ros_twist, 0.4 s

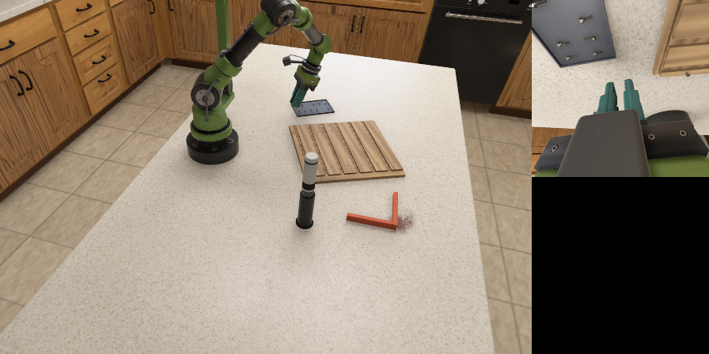R 210 271 67, -30 -17 -94, 51 -86 -1, 14. Camera 465 -930 772, -22 72 -66, 95 30 1

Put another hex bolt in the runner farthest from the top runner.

twist: {linear: {x: -0.007, y: 0.060, z: -0.003}, angular: {x: -0.30, y: 0.30, z: 0.93}}
gripper: {position: 0.014}
